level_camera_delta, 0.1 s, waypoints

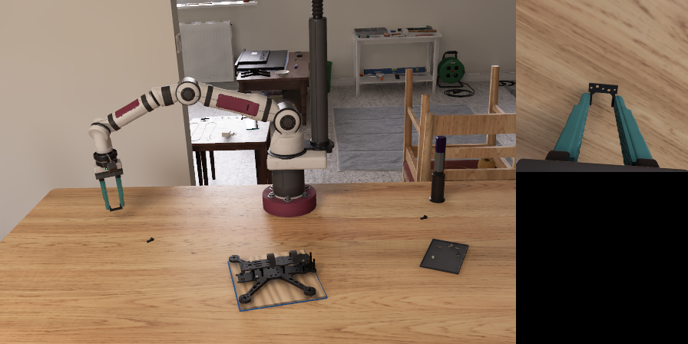R -488 769 1656, 2 100 1, -94 2 -34, 33. Camera 830, -2 38 92, 100 6 0

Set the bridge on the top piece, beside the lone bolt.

R531496409499475499490
